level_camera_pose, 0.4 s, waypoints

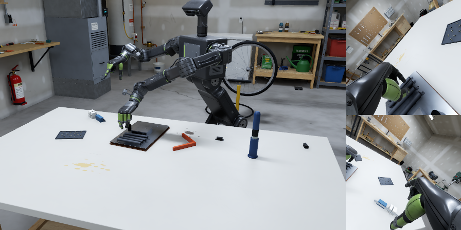R -366 458 1838, -22 94 -26, -62 -34 -70, 72, tips 15 -12 123, 15 106 123, 6 43 75, -10 40 66, -21 39 59. L -253 634 1474, -4 98 -21, 57 19 80, 6, tips 15 -32 125, 15 -64 125, 6 -43 72, -10 -40 65, -21 -39 59. Base. Camera 1476, 0 36 93, 100 0 0
R408614710478594474438466430072t500500500i500500500m500500500r500500500l500500500 L437659619496598479557519580006t500500500i500500500m500500500r500500500l500500500 B500500500

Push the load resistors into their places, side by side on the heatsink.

R408614709478594474438466429072i500501499l500500499 L444659615494599485578514561019t500510500i500492500m500500502r500499502l500500501
